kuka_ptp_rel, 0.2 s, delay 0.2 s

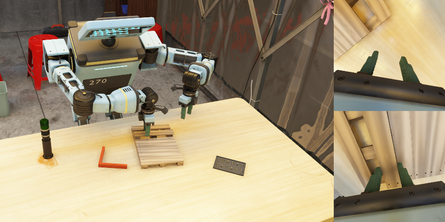R joints 111 -5 -92 88 81 -89 15, 410 113 57, 0 0 -100, 98 -20 0, 38. L joints 103 71 -69 125 87 -96 83, 416 330 123, 0 -1 -100, -51 86 -1, 52. Torso joints 359. Base. Camera 1783 -512 1150, -74 40 -54, 42 90 9

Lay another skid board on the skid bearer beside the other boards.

R: PTP_REL {A1 -0.53, A2 -0.02, A3 -0.44, A4 -0.30, A5 -0.51, A6 0.45, A7 -0.19}
R: GRIP(27.6)
